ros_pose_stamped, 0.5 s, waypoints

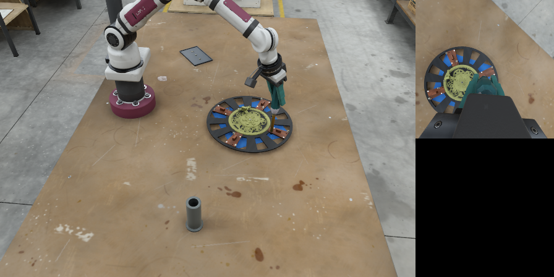R 526 -109 910, 29 21 -93, 62 -79 1, 28. Camera 385 -996 1563, -7 72 -69, 100 10 0
pose: {position: {x: 0.5260, y: -0.1087, z: 0.9104}, orientation: {x: -0.928, y: -0.323, z: -0.177, w: 0.054}}
gripper: {position: 0.0279}

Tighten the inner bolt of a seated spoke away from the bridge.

pose: {position: {x: 0.5260, y: -0.1087, z: 0.9057}, orientation: {x: -0.928, y: -0.324, z: -0.176, w: 0.053}}
gripper: {position: 0.0000}
